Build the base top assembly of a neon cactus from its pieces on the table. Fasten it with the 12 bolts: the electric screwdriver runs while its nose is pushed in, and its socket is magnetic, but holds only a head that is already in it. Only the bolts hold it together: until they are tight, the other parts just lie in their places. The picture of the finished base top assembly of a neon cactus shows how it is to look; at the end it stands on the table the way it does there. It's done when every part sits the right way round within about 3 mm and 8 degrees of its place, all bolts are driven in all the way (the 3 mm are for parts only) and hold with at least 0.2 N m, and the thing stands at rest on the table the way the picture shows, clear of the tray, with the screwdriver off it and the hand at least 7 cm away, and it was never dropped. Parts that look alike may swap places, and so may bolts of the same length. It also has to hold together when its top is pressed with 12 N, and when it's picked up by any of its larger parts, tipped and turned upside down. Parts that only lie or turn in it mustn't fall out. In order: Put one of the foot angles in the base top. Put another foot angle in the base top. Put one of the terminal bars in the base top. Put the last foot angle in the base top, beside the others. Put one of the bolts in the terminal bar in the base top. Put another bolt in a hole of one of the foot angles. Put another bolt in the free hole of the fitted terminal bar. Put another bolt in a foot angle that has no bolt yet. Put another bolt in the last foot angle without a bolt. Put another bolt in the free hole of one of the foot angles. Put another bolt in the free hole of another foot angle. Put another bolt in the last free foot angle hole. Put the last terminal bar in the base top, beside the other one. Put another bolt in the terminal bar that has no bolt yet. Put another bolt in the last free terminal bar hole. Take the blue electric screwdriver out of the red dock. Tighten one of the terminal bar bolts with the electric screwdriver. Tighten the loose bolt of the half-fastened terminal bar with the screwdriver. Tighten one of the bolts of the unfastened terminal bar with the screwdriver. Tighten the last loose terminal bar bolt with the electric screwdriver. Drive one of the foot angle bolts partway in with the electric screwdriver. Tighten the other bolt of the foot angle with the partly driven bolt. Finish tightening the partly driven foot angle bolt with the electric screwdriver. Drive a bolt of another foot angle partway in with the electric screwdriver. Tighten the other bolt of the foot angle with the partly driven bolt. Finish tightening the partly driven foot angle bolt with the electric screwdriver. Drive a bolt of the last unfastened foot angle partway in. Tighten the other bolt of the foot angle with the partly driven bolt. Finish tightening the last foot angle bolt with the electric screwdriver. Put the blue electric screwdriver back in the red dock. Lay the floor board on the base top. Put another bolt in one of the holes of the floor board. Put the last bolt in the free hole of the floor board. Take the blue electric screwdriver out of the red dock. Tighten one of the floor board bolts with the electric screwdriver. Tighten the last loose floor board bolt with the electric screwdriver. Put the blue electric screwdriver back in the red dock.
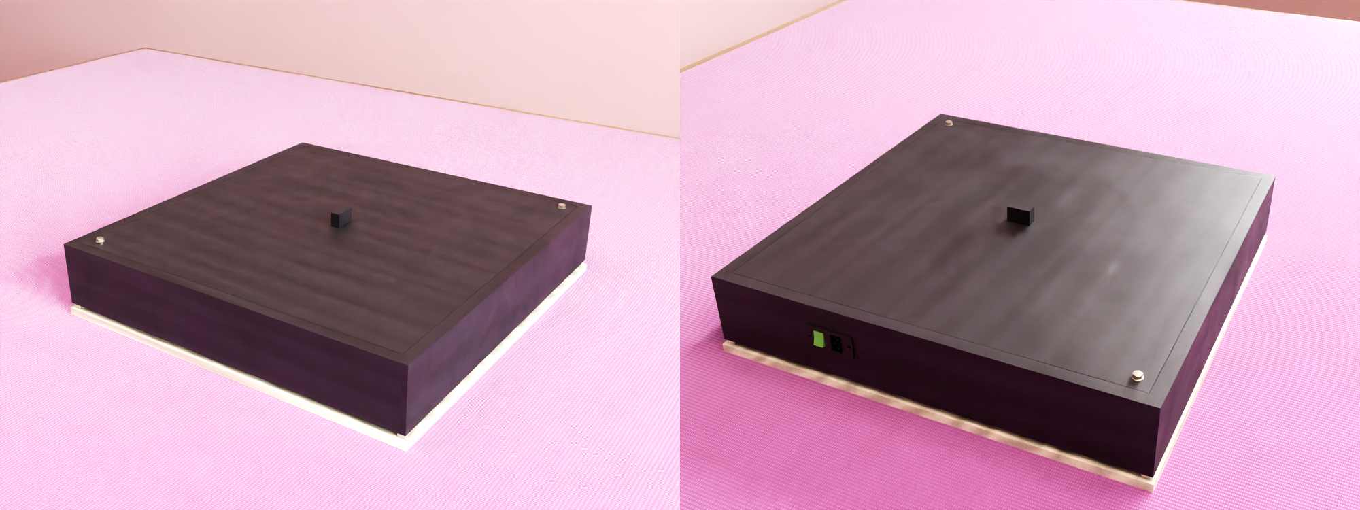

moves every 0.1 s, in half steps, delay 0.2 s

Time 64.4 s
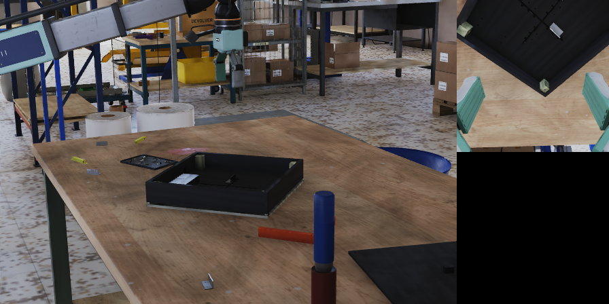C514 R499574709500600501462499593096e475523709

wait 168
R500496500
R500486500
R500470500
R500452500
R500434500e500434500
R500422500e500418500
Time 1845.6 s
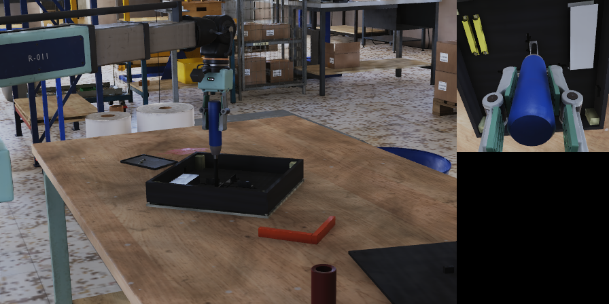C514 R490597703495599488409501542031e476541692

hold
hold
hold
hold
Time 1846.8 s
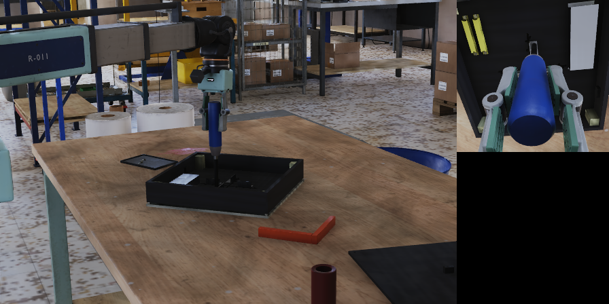C514 R490597703495599488409501542031e476541692

hold
R500512500
hold
hold
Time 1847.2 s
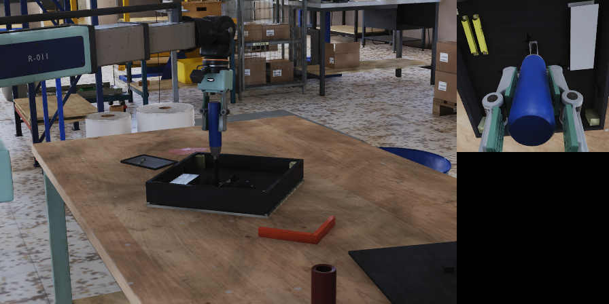C514 R490597703495599488409501542031e476541692

R502510501
hold
hold
hold
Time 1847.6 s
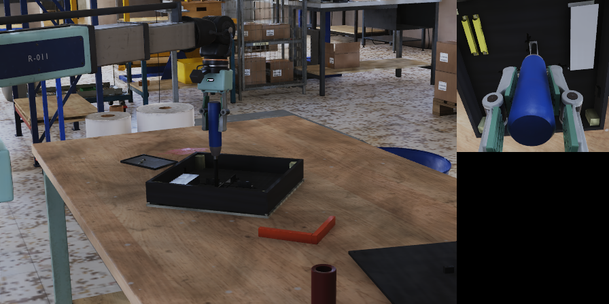C514 R490597703496599488409501542031e476541692

hold
hold
hold
R500508500
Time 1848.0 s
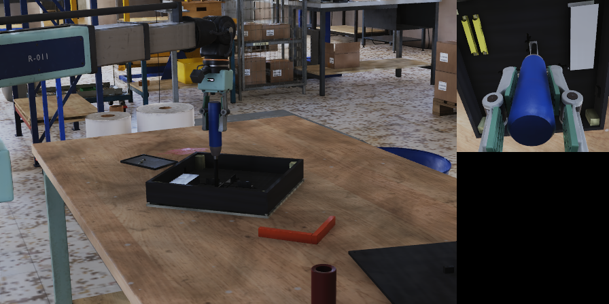C514 R490597703495599488409501542031e476541692

R500502500
R500498500
R500494500
R500488500
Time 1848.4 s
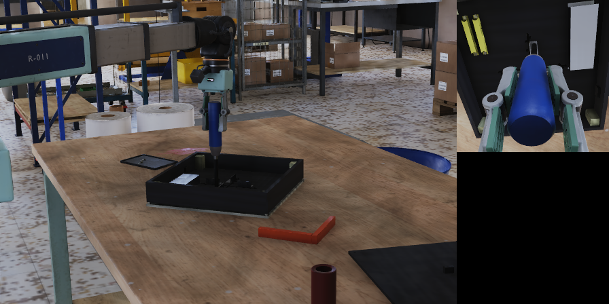C514 R490597703495599488409501542031e476541692

R500482500
R502482504
R505484512
R508494518
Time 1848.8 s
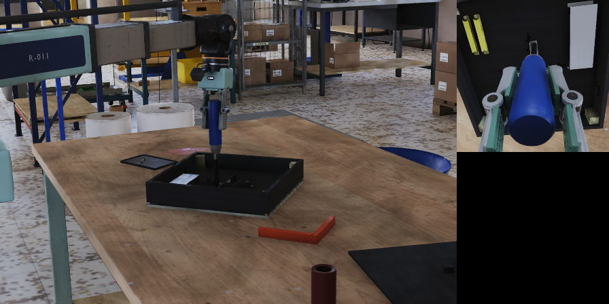C514 R490596703495599488409501542031e476540692

R510500524
R508500523
R506498517
R505500512
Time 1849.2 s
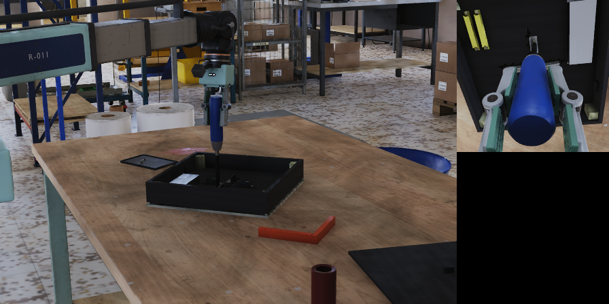C514 R491595705495599488409501542031e477539694

R502500505
hold
R499500502
hold
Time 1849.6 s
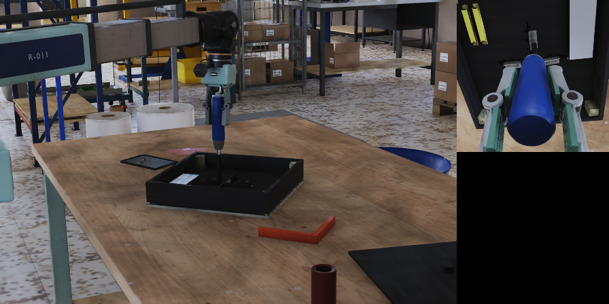C514 R492595708495599488409501542031e478539696

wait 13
R501498498501500503500
R502498497
hold
hold
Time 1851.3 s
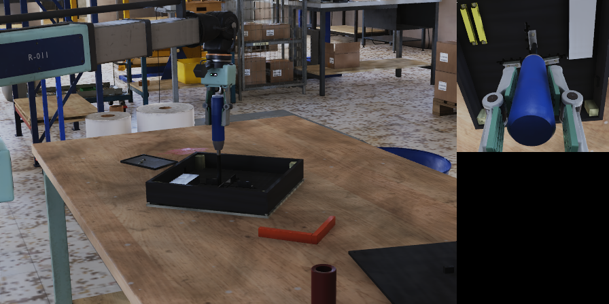C514 R492595708495599488409500542031e478539696

R501498498
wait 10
R501498503
hold
hold
hold
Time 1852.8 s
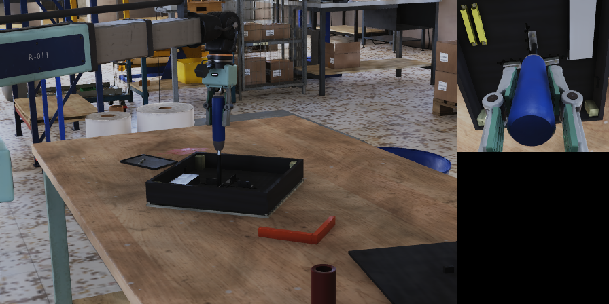C514 R492595707494599488409500542031e479539696

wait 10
R500502500
R500506500
R500510500
R500512500
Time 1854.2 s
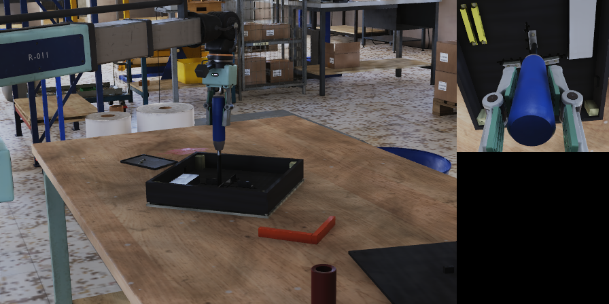C514 R492595708494599488409500542031e479539696

hold
hold
hold
R502508501
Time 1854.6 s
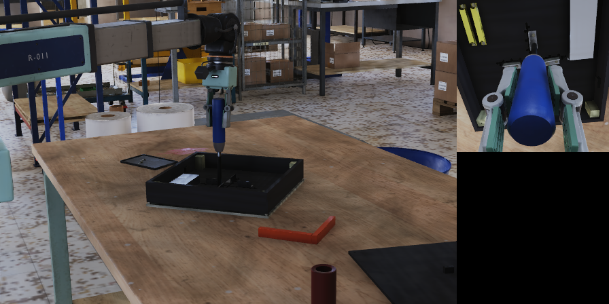C514 R492596708494599488409500542031e479540696

hold
hold
R500508500
hold
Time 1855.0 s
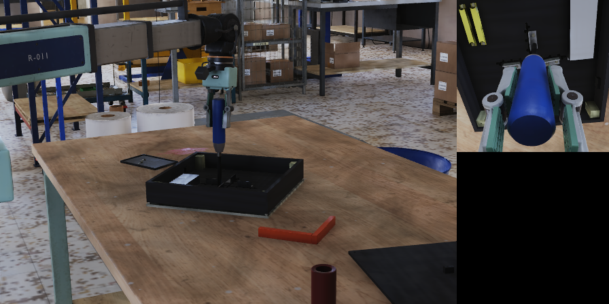C514 R492596708494599488409500542031e479540696

R500508500
hold
hold
R500508500
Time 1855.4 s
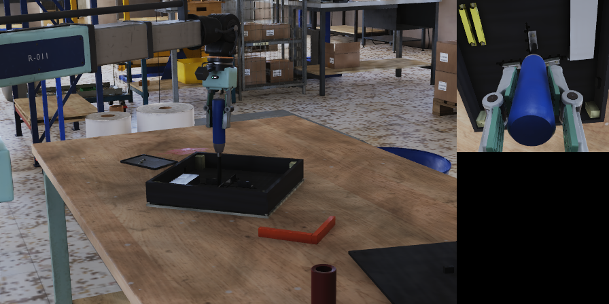C514 R492597708494599488409500542031e479541696

hold
R500510500
hold
hold
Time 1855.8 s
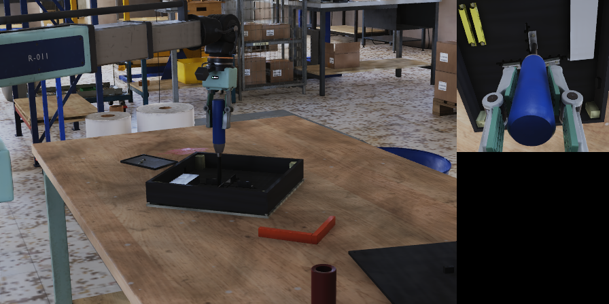C514 R492597708494599488409500542031e479541696

hold
hold
hold
R502508501
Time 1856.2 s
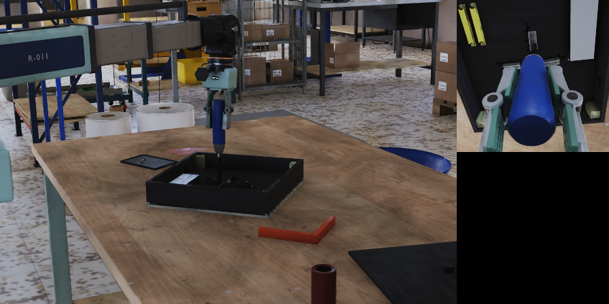C514 R492597708494599488409500542031e479541696

hold
hold
hold
R500508500
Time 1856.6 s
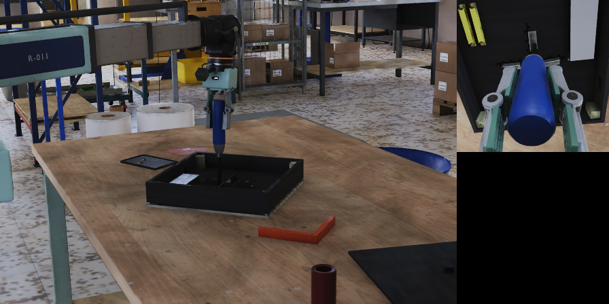C514 R492597708494599488409500542031e479541696

hold
hold
hold
hold
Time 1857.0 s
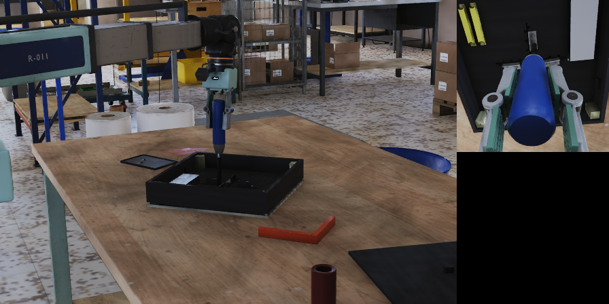C514 R492597708494599488409500541031e479541696

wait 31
R502504501
R502498501
R502494501
R500490500
R500486500
R499480502
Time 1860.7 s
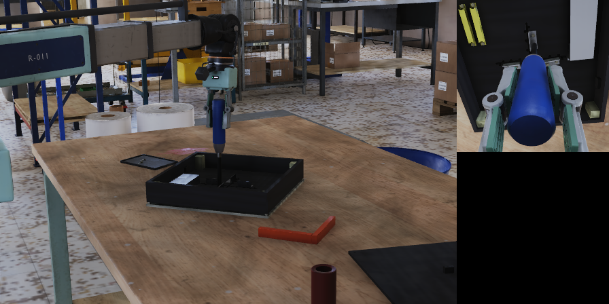C514 R492597708494599488409499542031e479541696

R498474503
R497476510
R497484517
R497488521
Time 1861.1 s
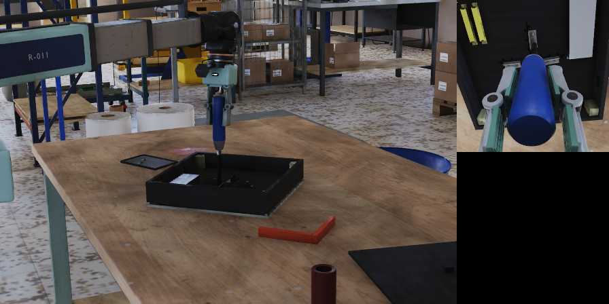C514 R492594708494599488409500542031e479539696

R497490521
R497494517
hold
hold
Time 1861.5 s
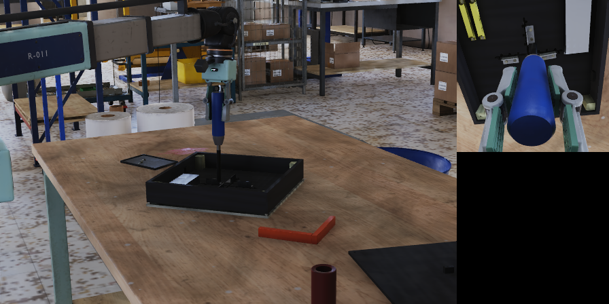C514 R492592711494599488409500542031e479537699

hold
hold
hold
hold
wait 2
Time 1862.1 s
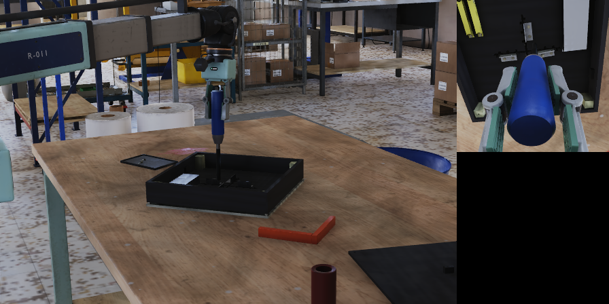C514 R491592712494599488409500542031e478537700

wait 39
R500496500
R500492500
R499488502500502500500
R499488502500506500500
R498488503500510500500
R499490506500516500500
R497492510500524500500
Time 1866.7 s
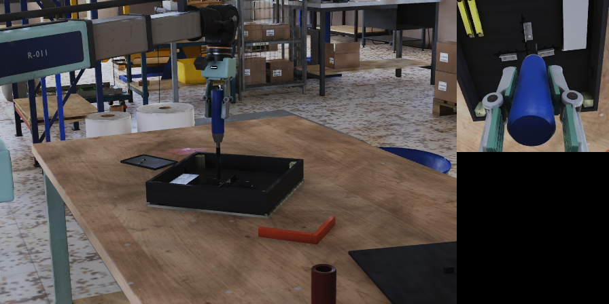C514 R491591712494599488409500542031e479536700

R497492514500532500500
R496492516500538500500
R495494518500544500500
R495494518500546500500
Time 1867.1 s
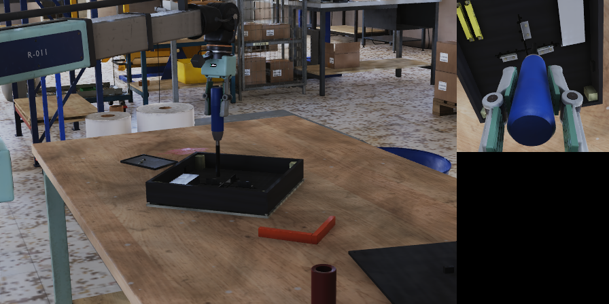C514 R491590713493599489414500550031e479535701

R495496520500548500500
R495496520500548500500
R495496520500548500500
R495498520500548500500
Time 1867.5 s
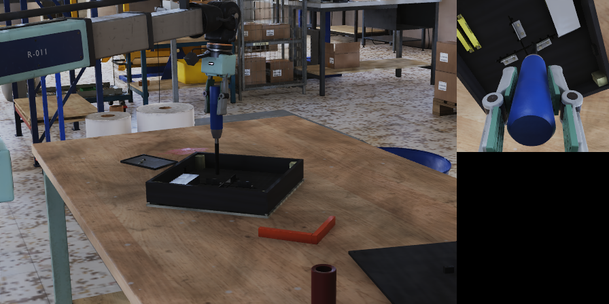C514 R490589716490599491429500571031e480534703

R495498520500548500500
R495500520500548500500
R495500520500548500500
R495500520500546500500
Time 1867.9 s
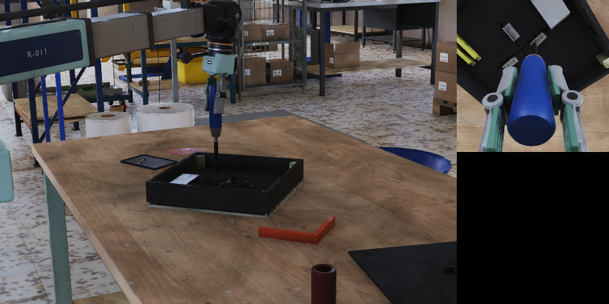C514 R489589719488599493449500586031e480534704

R496502519500544500500
R496504516500540500500
R497504514500532500500
R497504510500526500500
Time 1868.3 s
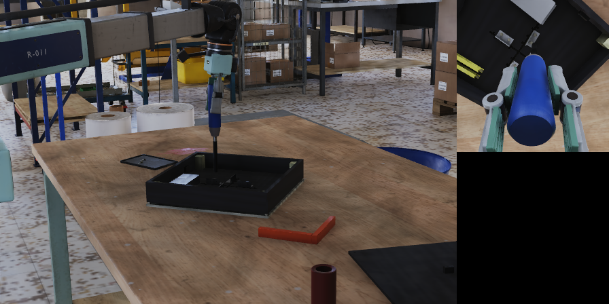C514 R489590722487599496472500596031e480534706

R498504508500518500500
R500504504500512500500
R501504503
R501504503
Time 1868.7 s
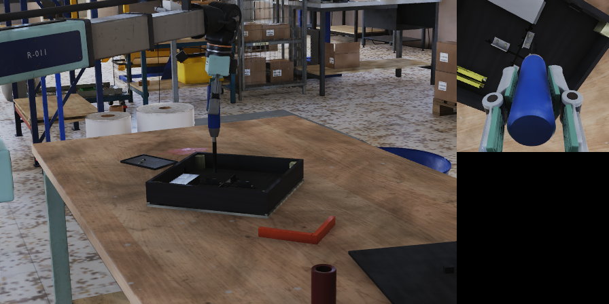C514 R488591724486599498488500599031e480535707

R500504500
hold
hold
R500498500
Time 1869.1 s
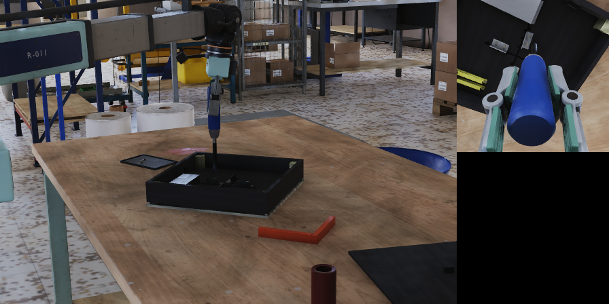C514 R488591725486599498490500600031e480536707

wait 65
R497498501498502496500
R490500501496502491500
R484500500495500484500
R479502500495500481500
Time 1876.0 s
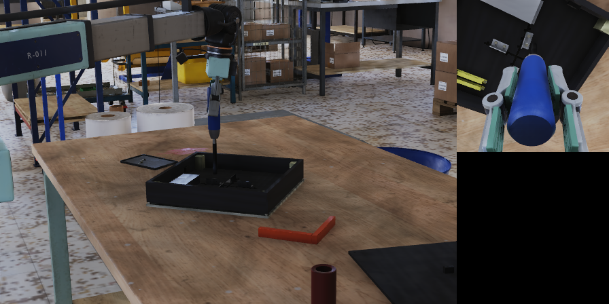C514 R488592725487599498490501600031e480536707

R478502499493500480500
R478504499493500480500
R478504499493500480500
R476506498494500478500
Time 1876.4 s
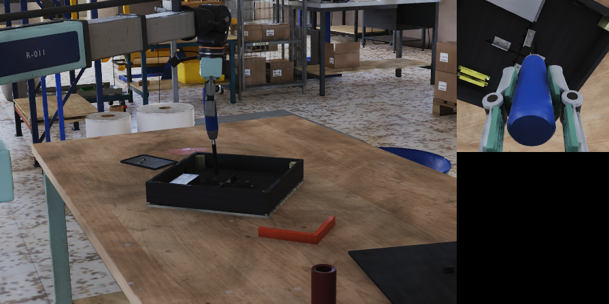C514 R486592725495600495491504600031e473536708

R480506498495500481500
R488504498496500486500
R494502499
hold
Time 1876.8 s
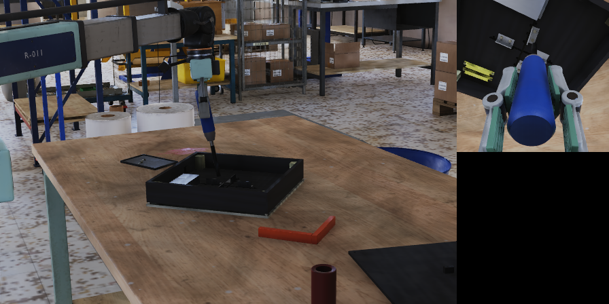C514 R482593724506599492492509599031e465537709

hold
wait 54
R496498500500502500500
R492500498500504500500
R489500499500506500500
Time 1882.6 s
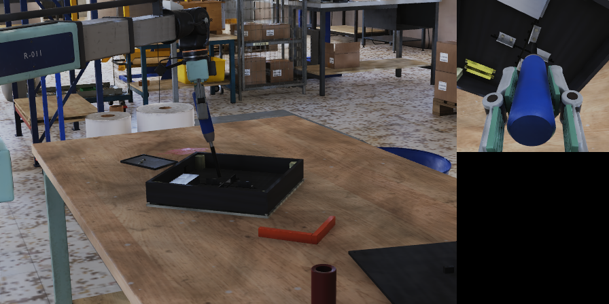C514 R481594724509599491492510599031e463538709

R488502498501508498500
R489502499503508499500
R492504498503508499500
R496504500503508499500
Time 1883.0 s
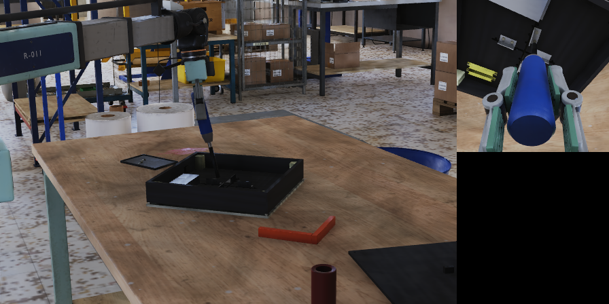C514 R480594724509599491495510599031e462538709

R497502501503508499500
hold
R500500500
hold
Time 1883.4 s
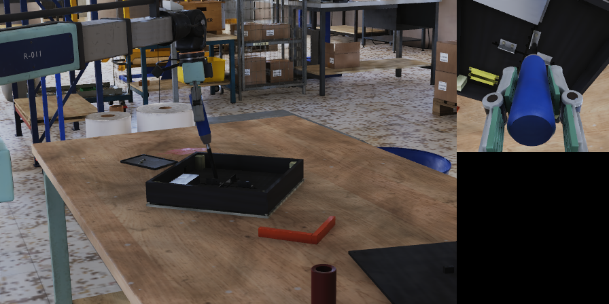C514 R479595724509599492499509600031e461539708

hold
hold
hold
hold
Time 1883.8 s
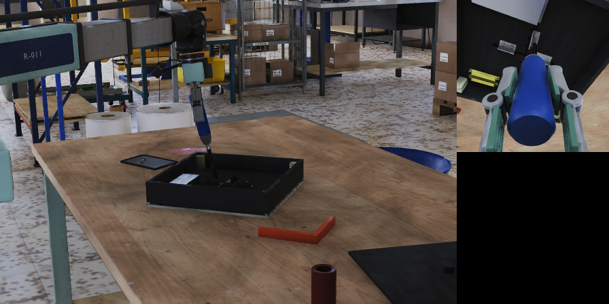C514 R479595724509599492500508600031e461539708

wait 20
R498500499
hold
R500502500
hold
R500502500
hold
hold
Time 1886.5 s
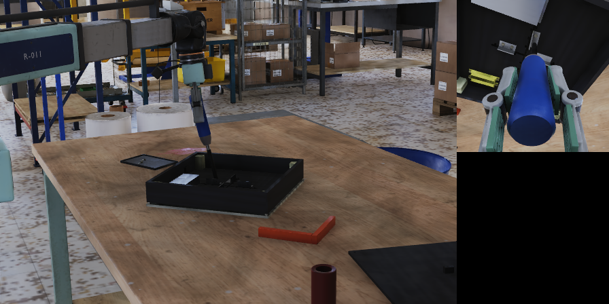C514 R479596724509599492500508600031e461540708

R500500500
hold
hold
hold
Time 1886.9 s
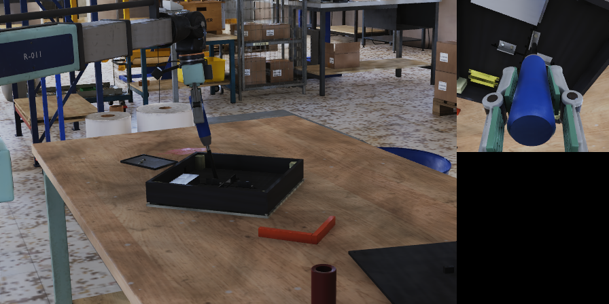C514 R479596724509599492501508600031e461540708

hold
hold
hold
hold
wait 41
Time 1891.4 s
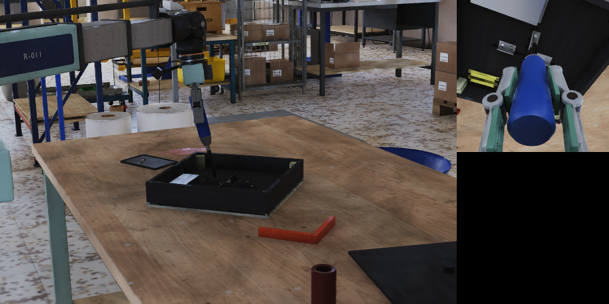C514 R479596724509599492500508600031e461540708

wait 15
R499500502497498501500
R499500497497488501500
R498500499495480502500
R501498498494472503500
R500500500492470502500
R499500497492468502500
